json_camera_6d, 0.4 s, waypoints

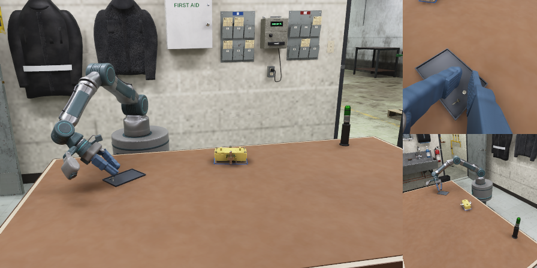R -343 150 1299, 76 63 17, -16 43 -89, 16. Base. Camera 550, -2 -96 -28
{"arm": {"position": [-0.343, 0.150, 1.299], "rotation": [0.630, -0.650, -0.425, -0.156, 0.430, -0.889], "gripper": 0.016}, "base": [0.000, 0.000, 0.000]}

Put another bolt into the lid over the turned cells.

{"arm": {"position": [-0.352, 0.158, 1.298], "rotation": [0.258, -0.881, -0.398, -0.418, 0.269, -0.868], "gripper": 0.016}, "base": [0.000, 0.000, 0.000]}
